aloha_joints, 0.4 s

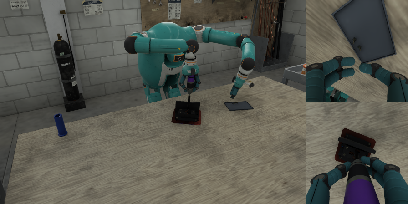R joints 111 56 -78 92 102 -88 -18, 526 -125 176, -4 4 -100, 21 98 3, 20, tips 0 -20 145, 12 15 146, -12 20 145. L joints 95 56 -79 79 -78 86 -8, 524 202 53, -25 -7 -96, 63 -77 -11, 7, tips 0 13 130, 12 -12 130, -12 -12 130. Torso joints 420. Base. Camera 1411 -722 664, -81 35 -47, 41 91 -3
[1.666, 0.980, -1.372, 1.381, -1.355, 1.505, -0.132, 0.06, 0.000, 0.013, 0.130, 0.012, -0.012, 0.130, -0.012, -0.012, 0.130, 1.934, 0.976, -1.359, 1.600, 1.773, -1.531, -0.318, 0.16, 0.000, -0.020, 0.145, 0.012, 0.015, 0.146, -0.012, 0.020, 0.145, 0.420, 0.000, 0.000, 0.000]

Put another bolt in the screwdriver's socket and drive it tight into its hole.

[1.666, 0.980, -1.372, 1.382, -1.355, 1.505, -0.132, 0.06, 0.000, 0.013, 0.129, 0.012, -0.012, 0.130, -0.012, -0.012, 0.130, 1.936, 0.973, -1.358, 1.604, 1.773, -1.531, -0.310, 0.04, 0.000, 0.008, 0.132, 0.012, -0.003, 0.137, -0.012, -0.006, 0.133, 0.420, 0.000, 0.000, 0.000]
